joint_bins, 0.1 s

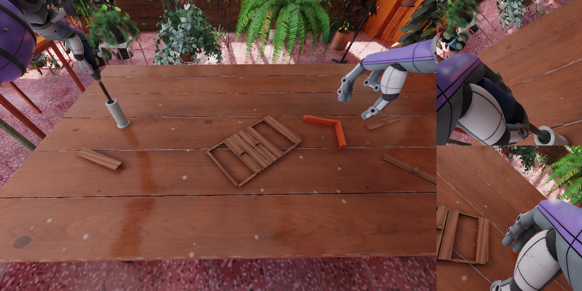R joints 78 71 -23 120 74 -86 26, 485 -300 253, 0 0 -100, 98 21 0, 48, tips 15 15 124, 24 78 125, 6 78 125, -10 40 66. L joints 105 38 -37 57 43 -82 17, 700 379 229, -2 -2 -100, -97 -24 3, 26, tips 21 -27 124, 21 -69 125, 4 -66 124, -12 -64 122. Torso joints 363. Base. Head -1 50. Camera 183 -1 478, 64 -1 -77, -1 -100 0

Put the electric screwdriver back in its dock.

128 128 128 128 128 128 128 126 128 128 128 128 128 128 128 128 128 128 128 128 128 128 128 128 128 128 128 30 128 128 128 128 128 128 128 128 128 128 128 128 128 128 128 128 128 128
